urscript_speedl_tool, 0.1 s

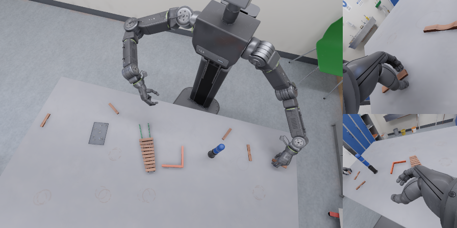R -39 895 483, 82 57 4, -17 31 -94, 33, tips 13 16 105, 20 62 105, 5 62 105, -8 34 56, -18 33 50. L 715 1125 182, 0 100 0, 50 0 87, 34, tips 12 -16 104, 20 -62 106, 6 -62 105, -8 -34 55, -18 -33 50. Base. Camera 1137, 5 92 40, 100 -5 0

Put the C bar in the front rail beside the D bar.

speedl(in_tool([0.000, 0.000, 0.000, 0.00, 0.00, 0.00]), a=5) # right
rq_move(149) # right
set_thumb([0.000, 0.000, 0.000]) # right
set_index([0.000, 0.000, 0.000]) # right
set_middle([0.000, 0.000, 0.000]) # right
set_ring([0.000, 0.000, 0.000]) # right
set_little([0.000, 0.000, 0.000]) # right
speedl(in_tool([0.000, 0.000, 0.000, 0.00, 0.00, 0.00]), a=5) # left
rq_move(161) # left
set_thumb([-0.001, -0.025, 0.000]) # left
set_index([0.000, 0.027, -0.001]) # left
set_middle([0.000, 0.027, -0.001]) # left
set_ring([0.000, 0.000, 0.000]) # left
set_little([0.000, 0.000, 0.000]) # left
set_base([0.000, 0.000, 0.00])
